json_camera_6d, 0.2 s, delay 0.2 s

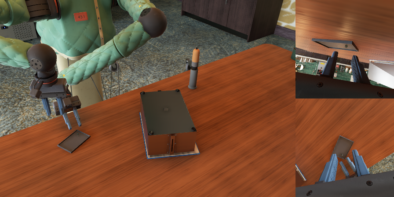R -328 44 961, 0 82 58, -99 6 -8, 34. L -312 113 1159, 43 85 -30, 86 -29 42, 31. Camera 791, 0 -82 -57
{"right": {"position": [-0.328, 0.044, 0.961], "rotation": [0.105, 0.574, -0.812, -0.995, 0.062, -0.084], "gripper": 0.034}, "left": {"position": [-0.312, 0.113, 1.159], "rotation": [-0.269, 0.435, 0.859, 0.864, -0.285, 0.415], "gripper": 0.031}}

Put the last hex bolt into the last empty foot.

{"right": {"position": [-0.328, 0.044, 0.961], "rotation": [0.105, 0.575, -0.812, -0.995, 0.063, -0.084], "gripper": 0.034}, "left": {"position": [-0.304, 0.133, 1.155], "rotation": [-0.287, 0.447, 0.847, 0.842, -0.303, 0.446], "gripper": 0.027}}
